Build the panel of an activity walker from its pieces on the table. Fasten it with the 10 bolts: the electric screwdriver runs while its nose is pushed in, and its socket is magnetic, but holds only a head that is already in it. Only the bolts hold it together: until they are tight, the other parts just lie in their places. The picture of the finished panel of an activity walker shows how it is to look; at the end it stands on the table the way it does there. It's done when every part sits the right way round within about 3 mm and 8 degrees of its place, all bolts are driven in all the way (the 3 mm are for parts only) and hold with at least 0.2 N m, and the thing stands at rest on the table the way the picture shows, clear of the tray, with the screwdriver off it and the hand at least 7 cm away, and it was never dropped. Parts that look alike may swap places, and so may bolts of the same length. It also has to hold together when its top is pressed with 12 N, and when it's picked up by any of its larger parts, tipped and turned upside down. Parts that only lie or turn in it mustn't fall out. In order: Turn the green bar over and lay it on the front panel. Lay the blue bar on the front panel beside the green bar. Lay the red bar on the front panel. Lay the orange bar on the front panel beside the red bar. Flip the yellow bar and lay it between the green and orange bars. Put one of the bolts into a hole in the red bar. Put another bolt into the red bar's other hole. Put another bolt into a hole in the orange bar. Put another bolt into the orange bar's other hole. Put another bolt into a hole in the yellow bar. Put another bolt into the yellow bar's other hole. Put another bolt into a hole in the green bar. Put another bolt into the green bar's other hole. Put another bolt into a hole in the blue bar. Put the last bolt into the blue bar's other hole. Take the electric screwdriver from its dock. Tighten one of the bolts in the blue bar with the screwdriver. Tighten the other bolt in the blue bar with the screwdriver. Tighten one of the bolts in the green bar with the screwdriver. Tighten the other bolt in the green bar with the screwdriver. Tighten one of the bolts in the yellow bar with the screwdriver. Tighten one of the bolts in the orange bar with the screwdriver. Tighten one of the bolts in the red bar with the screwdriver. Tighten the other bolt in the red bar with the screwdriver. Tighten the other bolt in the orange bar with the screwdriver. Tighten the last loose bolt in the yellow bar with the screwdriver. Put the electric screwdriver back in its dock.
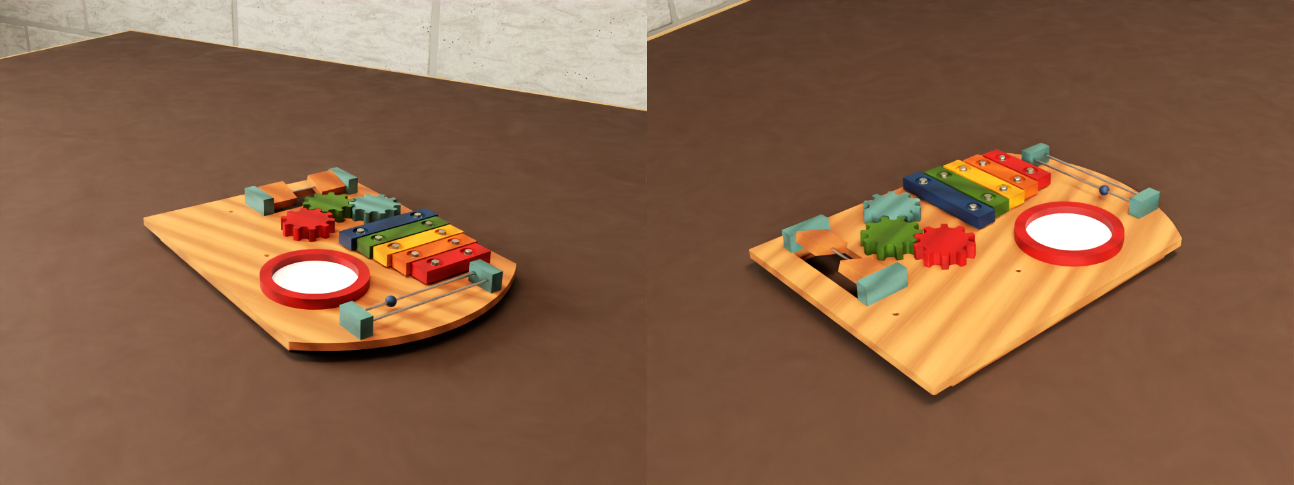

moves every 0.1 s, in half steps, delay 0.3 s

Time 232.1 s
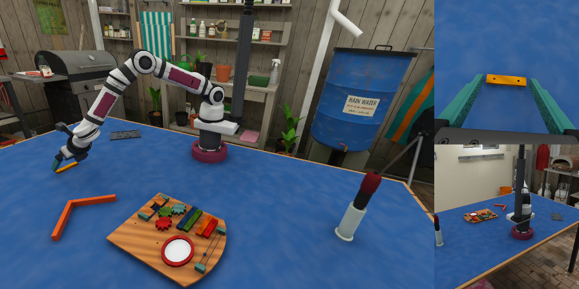C527 R361616409436571530543501590079

R496510503
R496510501
R496510501
R498508500
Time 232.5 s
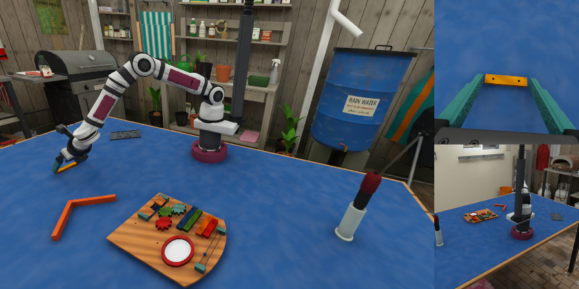C527 R360618409436571530543500590079

hold
hold
R500500500
hold
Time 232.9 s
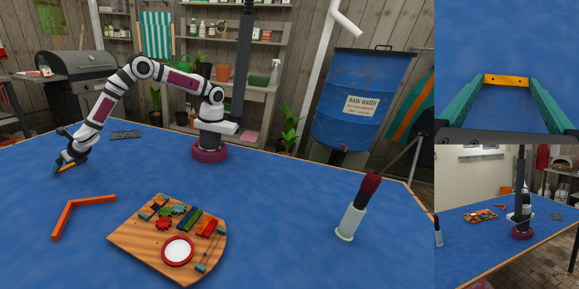C527 R360620409436571530543500590079

hold
R500500500500500500484
hold
hold
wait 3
